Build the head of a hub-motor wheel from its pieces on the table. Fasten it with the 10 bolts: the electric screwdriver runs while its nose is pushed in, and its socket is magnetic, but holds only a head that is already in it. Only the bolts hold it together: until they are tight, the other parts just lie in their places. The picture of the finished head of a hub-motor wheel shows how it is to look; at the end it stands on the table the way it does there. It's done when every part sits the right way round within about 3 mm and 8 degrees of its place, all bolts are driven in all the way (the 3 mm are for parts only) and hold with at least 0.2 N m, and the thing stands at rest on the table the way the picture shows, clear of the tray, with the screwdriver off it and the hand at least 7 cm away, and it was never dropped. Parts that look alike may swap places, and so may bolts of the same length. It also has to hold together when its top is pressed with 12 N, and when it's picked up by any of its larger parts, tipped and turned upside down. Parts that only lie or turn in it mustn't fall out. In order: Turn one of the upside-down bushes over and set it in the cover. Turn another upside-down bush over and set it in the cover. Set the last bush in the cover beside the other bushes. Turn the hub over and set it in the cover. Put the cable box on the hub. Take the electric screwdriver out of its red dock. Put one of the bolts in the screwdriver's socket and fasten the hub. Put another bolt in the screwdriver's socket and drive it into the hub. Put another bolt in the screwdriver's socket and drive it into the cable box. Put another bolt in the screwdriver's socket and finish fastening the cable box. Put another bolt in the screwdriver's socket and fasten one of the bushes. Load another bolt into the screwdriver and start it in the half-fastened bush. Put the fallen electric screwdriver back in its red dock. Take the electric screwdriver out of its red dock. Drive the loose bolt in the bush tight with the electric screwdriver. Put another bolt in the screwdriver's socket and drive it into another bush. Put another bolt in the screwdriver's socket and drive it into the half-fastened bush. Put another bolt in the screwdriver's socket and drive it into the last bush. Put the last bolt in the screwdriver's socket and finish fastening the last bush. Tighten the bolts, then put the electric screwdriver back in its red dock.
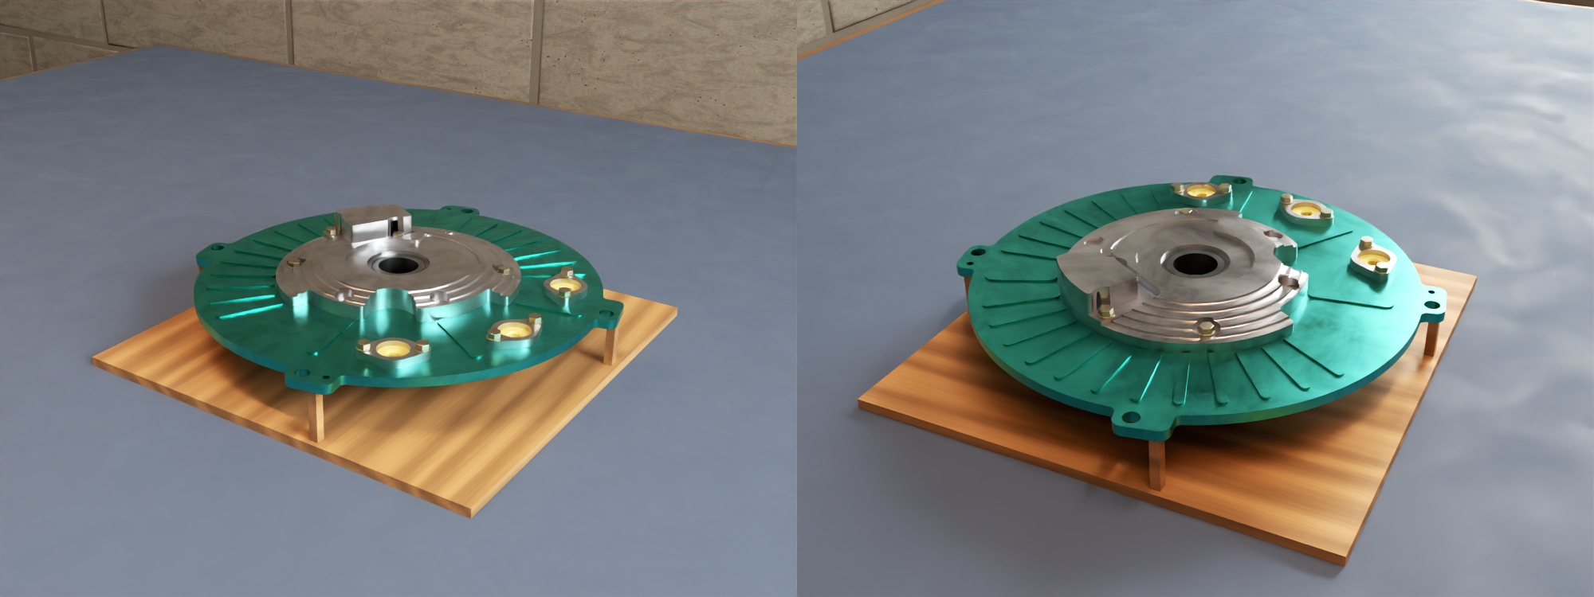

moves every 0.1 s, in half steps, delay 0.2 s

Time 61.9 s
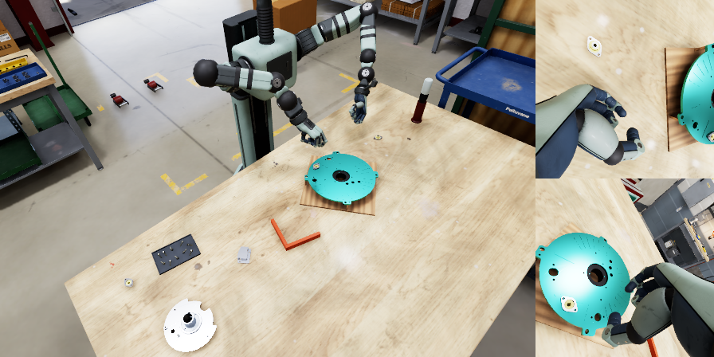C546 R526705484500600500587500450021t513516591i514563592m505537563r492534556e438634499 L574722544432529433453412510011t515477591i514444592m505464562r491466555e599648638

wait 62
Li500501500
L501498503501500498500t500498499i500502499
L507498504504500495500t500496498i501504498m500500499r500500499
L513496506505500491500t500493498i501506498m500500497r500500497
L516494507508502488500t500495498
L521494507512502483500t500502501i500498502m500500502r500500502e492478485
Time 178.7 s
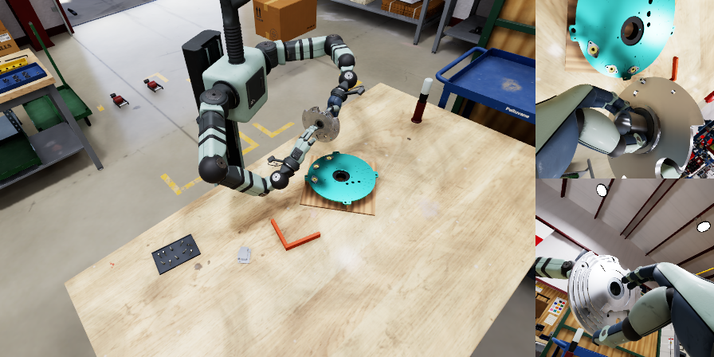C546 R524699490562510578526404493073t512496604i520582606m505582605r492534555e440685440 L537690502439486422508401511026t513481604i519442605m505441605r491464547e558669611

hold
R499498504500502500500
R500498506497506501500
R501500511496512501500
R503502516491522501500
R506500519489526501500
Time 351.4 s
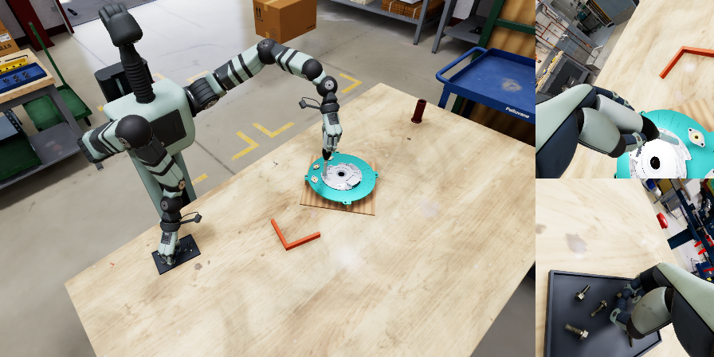C546 R401749398500600501473501404000t515534590i516546591m505537558r492535551e396635429 L537695471493600495476503597027t513481604i520442605m506441606r492464547e488642548

R511464504502498492500t501506497r500500499 L492474498
R518456508504496489500i501494497m500500498 L489466494
R528450511507492485500t500507496i501493496r500501498 L488462492499498502500
R538450512511490480500 L487460487
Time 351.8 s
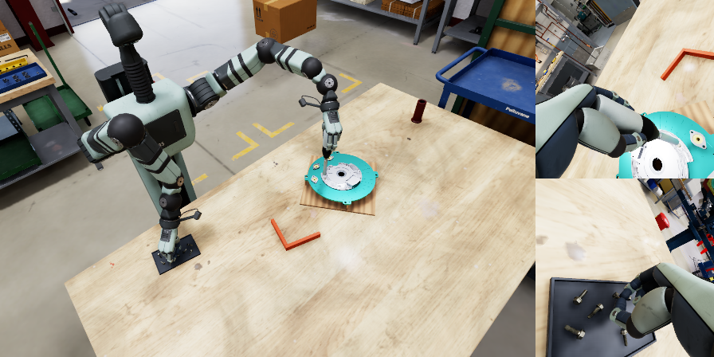C546 R403744398502600502474502404000t516534590i516546591m505537557r492535551e392632427 L537692471493600495476503597027t513481604i520442605m506441606r492464547e487640547

R544456512512488475500t501508495i502492495m500500499 L484460484499498502500
R549462516511488472500t501509495r500500499 L480462483499498502500
R553466517511488472500i502491495m500501498 L479462481499498502500
R556470522512486470500t501510494i500490493r500500499 L479464481499498502500
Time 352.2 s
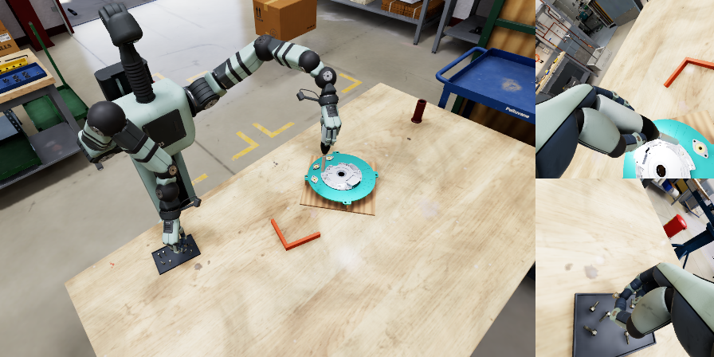C546 R412734401516598509482512402000t516534590i516546591m505537555r492536549e382622426 L534685468491599495475503597027t513481604i520442605m506441606r492464547e486637545

R553476524511486468500r500501499 L476464477497498501500
R551478523509488467500m500500499 L474466477497498503500
R551480523509488467500 L474468477499496504500
R552482521509488467500 L474470477
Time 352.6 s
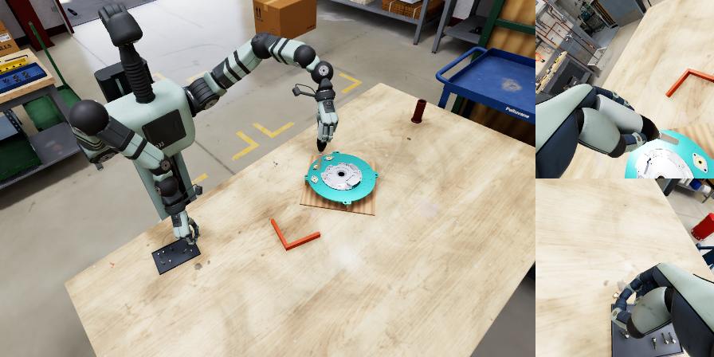C546 R425728406536591520496523403000t515534590i516546591m505538554r492536548e374619423 L530677463490599493473504596027t513481604i520442605m506441606r492464547e484633543

R554484522508488469500r500500499 L472472476499498502500
R556486522508490469500 L470470476497498503500
R558486523507490466500 L472468476497496503500
R558484523507490466500 L472470476499496504500
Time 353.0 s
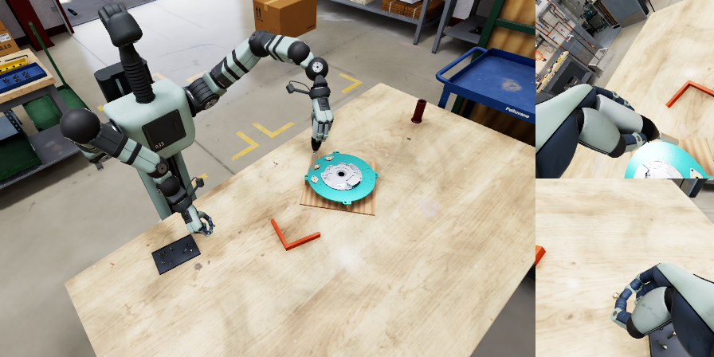C546 R438723411554579530511528405000t515534590i516546591m505538553r492536547e371622417 L525671458488599493471504596027t513481604i520442605m506441606r492464547e482630540

R555482520507490466500 L473470474
R555482520505492466500 L473472474499498502500
R555484520505494466500 L471472472497496503500
R556488522505492466500 L471474474497496503500
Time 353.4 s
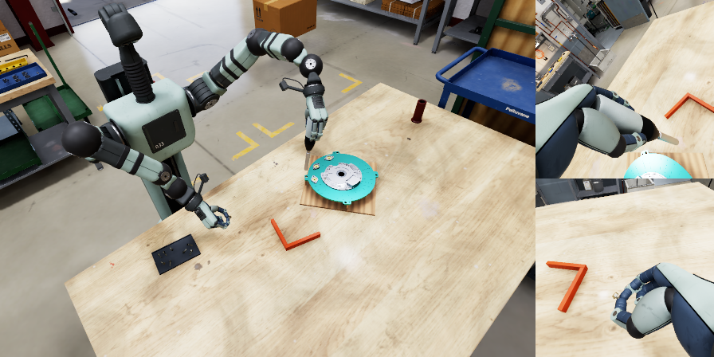C546 R452719416569561538525529408000t515535590i516546591m505538553r492536547e371628411 L519666452485599491469504595027t513481604i520442605m506441606r492464547e481627537

R555488524505492466500 L470476476
R556490522503494465500 L470476476499498502500
R560492524503496465500 L473476474499496504500
R562494524503498465500 L478482478
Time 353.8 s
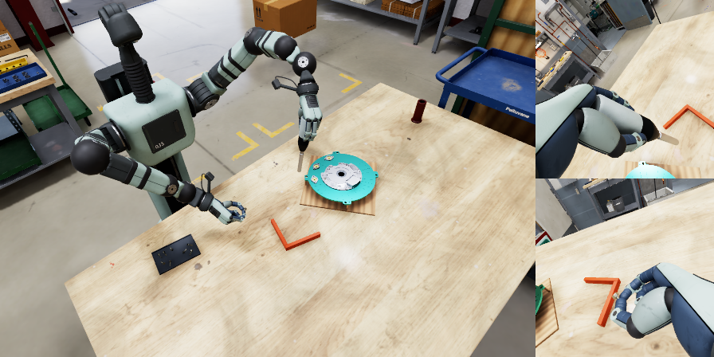C546 R466716421580541544537524410000t515535590i516546591m505538553r492536547e375638406 L514661446484598489466505594027t513481604i520442605m506441606r492464547e479625534

R562492524503498465500 L481486481499498502500
R558490527503496465500 L487488487
R558488529503498465500 L491488495
R560488530503500465500i502490494 L494492500
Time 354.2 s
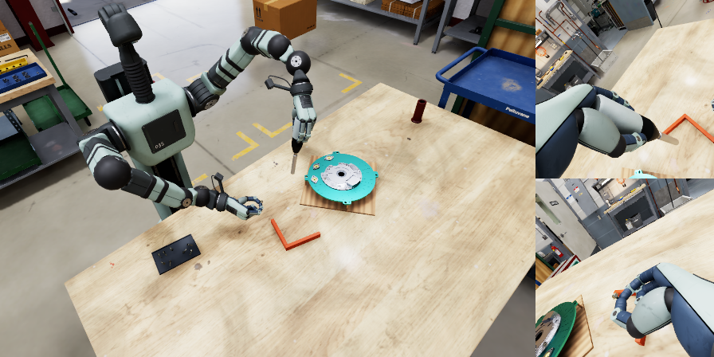C546 R480714426587518546544516412000t515535590i516546591m505538553r492536547e385652406 L509657441482598488464504593027t513481604i520442605m506441606r492464547e477623530

R562490529502500467500
R555492524502500473500
R544492519503500478500
R529492514503500484500 L494496500
